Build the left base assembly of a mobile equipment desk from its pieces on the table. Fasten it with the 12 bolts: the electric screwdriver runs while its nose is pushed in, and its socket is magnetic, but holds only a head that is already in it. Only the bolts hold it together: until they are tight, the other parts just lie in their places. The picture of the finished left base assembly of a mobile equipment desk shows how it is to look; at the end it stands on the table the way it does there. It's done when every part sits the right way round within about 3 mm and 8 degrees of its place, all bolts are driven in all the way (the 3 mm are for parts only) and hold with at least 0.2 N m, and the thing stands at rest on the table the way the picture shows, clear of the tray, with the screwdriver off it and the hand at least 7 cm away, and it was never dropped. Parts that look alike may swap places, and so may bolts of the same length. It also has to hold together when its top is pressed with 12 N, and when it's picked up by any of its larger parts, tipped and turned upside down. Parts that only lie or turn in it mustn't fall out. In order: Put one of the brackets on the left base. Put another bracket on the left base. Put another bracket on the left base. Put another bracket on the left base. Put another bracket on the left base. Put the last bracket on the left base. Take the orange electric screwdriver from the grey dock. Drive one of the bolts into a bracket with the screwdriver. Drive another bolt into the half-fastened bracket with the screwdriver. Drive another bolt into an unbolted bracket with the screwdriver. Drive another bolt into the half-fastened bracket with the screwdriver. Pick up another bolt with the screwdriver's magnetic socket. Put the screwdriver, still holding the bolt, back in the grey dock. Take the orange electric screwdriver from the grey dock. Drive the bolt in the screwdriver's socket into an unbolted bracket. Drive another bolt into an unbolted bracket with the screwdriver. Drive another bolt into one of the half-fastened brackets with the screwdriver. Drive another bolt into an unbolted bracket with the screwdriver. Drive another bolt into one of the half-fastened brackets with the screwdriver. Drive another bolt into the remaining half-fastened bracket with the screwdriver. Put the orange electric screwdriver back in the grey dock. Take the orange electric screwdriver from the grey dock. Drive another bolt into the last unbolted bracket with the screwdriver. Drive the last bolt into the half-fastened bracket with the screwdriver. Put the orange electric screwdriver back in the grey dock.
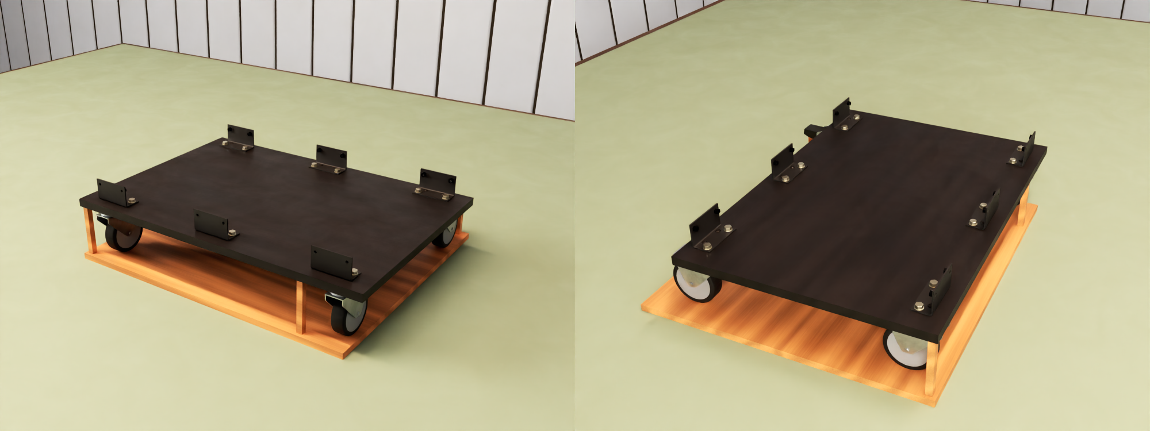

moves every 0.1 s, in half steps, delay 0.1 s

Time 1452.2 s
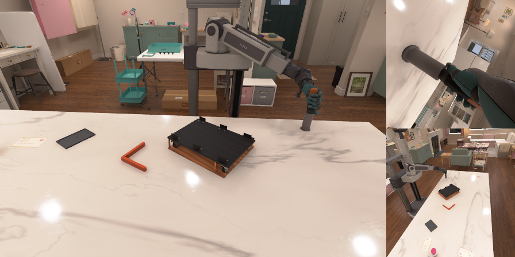C531 R635608477431527433571509430000t564596579i522559597m505545589r489540583l472546581e629579542

R502500491509498504500t500500501r500498496l500499498
R502500491509498504500i500496496m500498495l500499498
R502500491507496503500m500498495r500498496l500499498
R503498493504498501500i500496496m500498495r500498496l500499498
R501494496m500498495l500499498
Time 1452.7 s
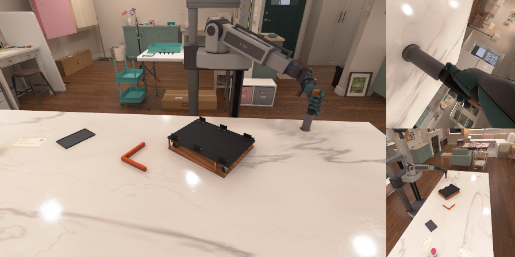C531 R636608475430528434571515432000t564596579i522556595m505544587r489539582l472545578e630577540

R500486498i499496496m500498495r500498496
R500480500m500498495l500499498
R498470500i500497496m500498495r500499496
R496462499i500497496m500498495r500499496
R496454499i500497496m500498495l500499498
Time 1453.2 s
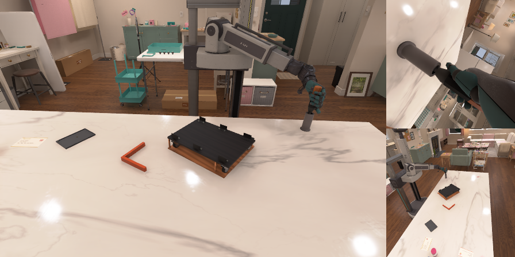C531 R636603475430528434571516432000t565596579i522553592m505542586r489537581l472544576e630574539

R496448499i499497496m500498495r500499496
R497440497i499497496m500498495r500499496
R497438495i500497496l500499498
R499440496i500497496m500498495r500499496
R499446496i500497496m500498494r500499496
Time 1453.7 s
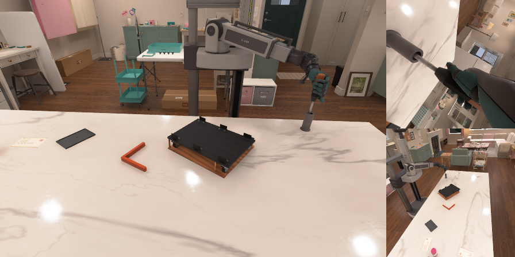C531 R635588475430528434571516432000t564597578i522551590m505540584r489536579l472543575e629562539

R499460496i500497496
R500476498r500499496l500499498
R500488498i500497496
Rr500499496
Ri500497496r500499495
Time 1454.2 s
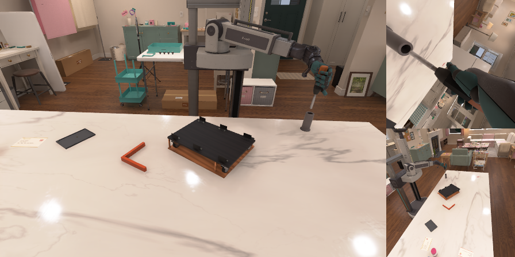C531 R636581474430528434571516432000t564597578i522549590m505539583r489535578l472543574e629554539

hold
Ri500497496m500499494
hold
Ri500497495r500499495
Rm500499494l500499498
hold
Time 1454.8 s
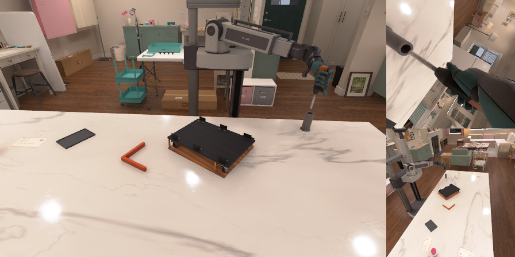C531 R636581474430528434571516432000t564597578i522548589m505538583r489535578l472542574e629555539

hold
Rm500499494r500499495
hold
hold
Rm500499494
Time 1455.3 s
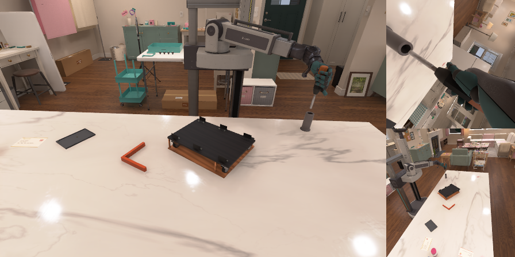C531 R636581474430528434571516432000t564597578i522548589m505538582r489534577l472542574e629555539

hold
hold
hold
Rm500499494
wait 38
B501497500
B502489500
B504478500
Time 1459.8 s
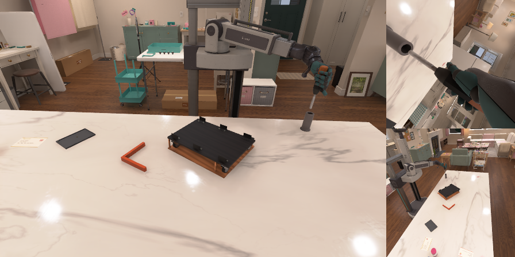C531 R635581474430528434571516432000t564597578i522548589m505537582r489534577l472542574e629555539

B506468500
B507459500
B508452500
B510445500
B511439500
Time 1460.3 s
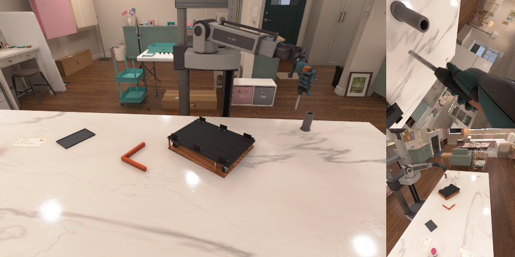C531 R614581473430528434571516432000t564597578i522548589m505537582r489534577l472542574e610554538

B512435501
B512434501
Ri500497496m500499494 B512434500
Ri500498495 B512436500
Ri500498495m500499494r500499495l500499498 B511438500
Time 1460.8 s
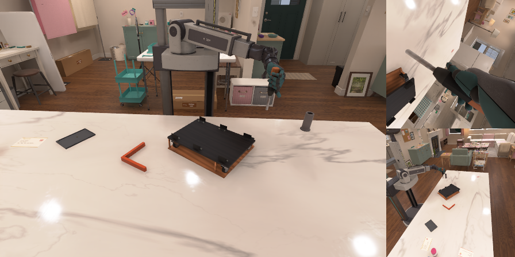C531 R578581469430528434571516432000t564597579i522546587m505537582r489534577l472542574e575554535

Ri500498495 B510444500
B509451500
Rm500499494 B507458500
R500498498502500500500 B506467500
Ri500498495 B504477500
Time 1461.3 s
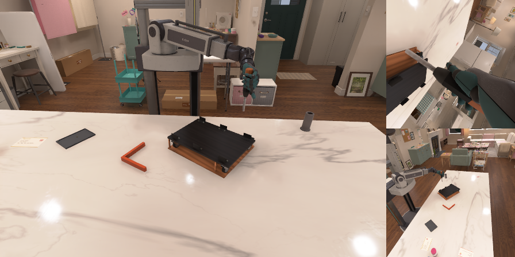C531 R551581467431528434571516432000t564597579i522546586m505536581r489533577l472541573e546555532

Rr500499495 B502488500
hold
hold
Rm500499494
R496498499
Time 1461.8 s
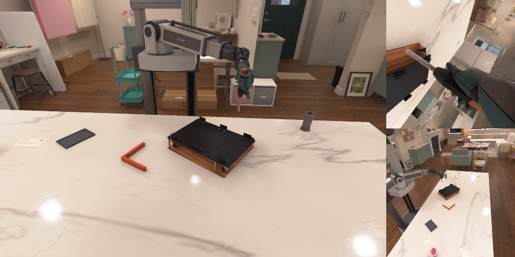C531 R546581466430528434571516432000t564597579i522545586m505536581r489533576l472541573e540554531

hold
hold
hold
hold
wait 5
R489496496
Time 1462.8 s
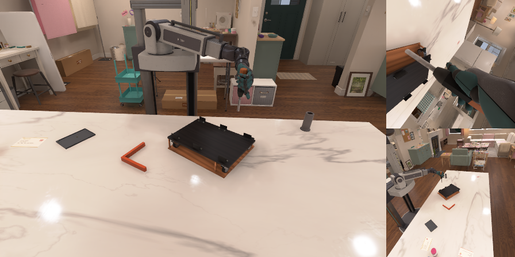C531 R546581467430528434571516432000t564597579i522545586m505536581r489533576l472541573e539554531

R476496495502502500500
R462496494503514497500
R450496495505528495500
R444496496506536492500
R442500499508538492500
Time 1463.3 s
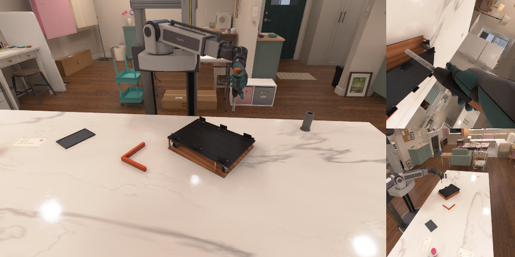C531 R537580466423531444562516423000t564597579i521545586m505536581r489533576l472541573e537553529

R438500500508538492500
R439500502508538492500
R437502502506540490500
R435502503506540490500
R431502503506540490500
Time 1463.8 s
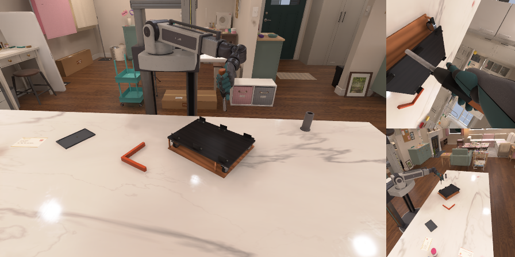C531 R520581468412540476533518407000t564597579i521545586m505536581r489533576l472541573e535550521

R430504508504540489500
R428504510504538489500
R427506511504538489500
R427508511502540489500
R429508512502540489500
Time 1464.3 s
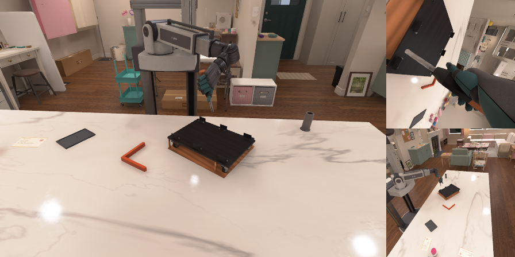C531 R501584471413549509500519402000t564597579i521545586m505536581r489533576l472541573e526548513

R429508514500538490500
R428506516500538490500
R426506517500540490500
R425508515498538490500
R425508515498538490500
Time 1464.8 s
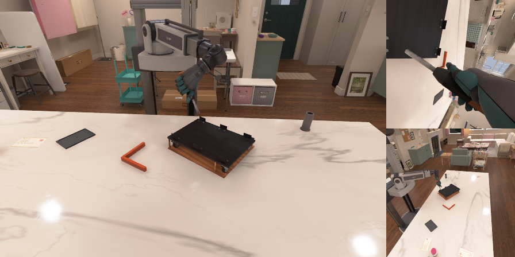C531 R480587478429557541464521409000t564597579i521545586m505536581r489533576l472541573e509547503

R426508519495538489500
R431508520496538491500
R431508522496538491500
R433512519494538491500
R434514517492538492500
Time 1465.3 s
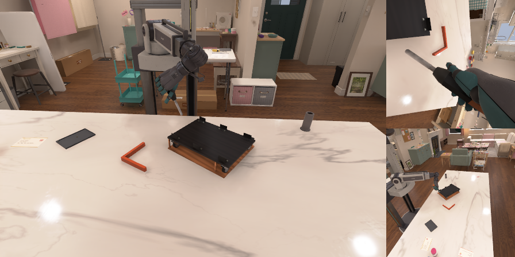C531 R463590484450564558439522424000t564597579i521545586m505536581r489533576l472541573e494546499

R436514515492538494500
R437514512492538494500
R441512511492538494500
R443512513492536494500
R445514512490536494500
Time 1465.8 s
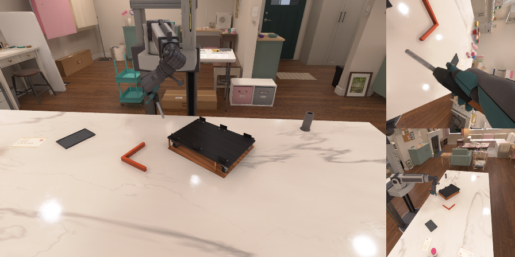C531 R448594488478571567417522449000t564597579i521545586m505536581r489533576l472541573e476547495

R447516510491538496500
R450514507491538496500
R452514505489536496500
R452514505489536498500
R453514502490536500500i500498495
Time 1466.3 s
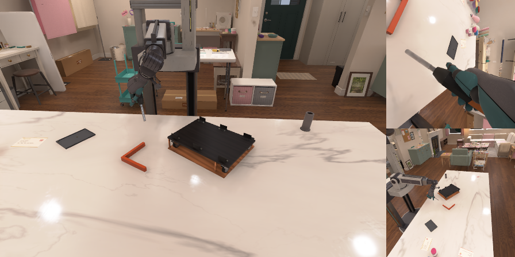C531 R435599491504577564405523479000t564597579i521545586m505536581r489533576l472541573e458549492

R455516500490538500500
R458516497490538500500
R460516497488536501500
R462518494488536503500
R465518490490536502500
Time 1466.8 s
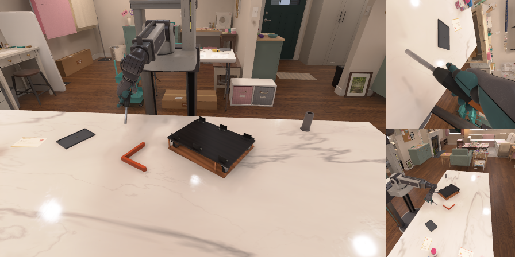C531 R424604491526582551403523512000t564597579i521545586m505536581r489533576l472541573e442551490

R466520487490536502500
R466522485489538505500
R465522483489538505500
R466522479491536504500
R467522473491536506500
